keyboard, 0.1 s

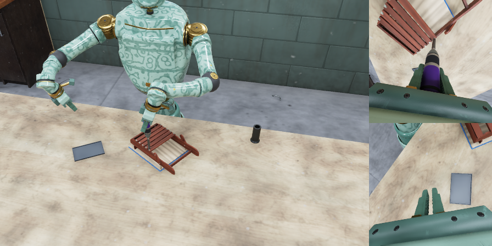R -549 1022 1328, 34 91 26, 60 0 -80, 9. L -184 999 1156, -35 94 5, -14 0 -99, 31. Base. Camera 1214, 0 65 76, 100 0 0

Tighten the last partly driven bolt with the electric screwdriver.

L> f2 x31
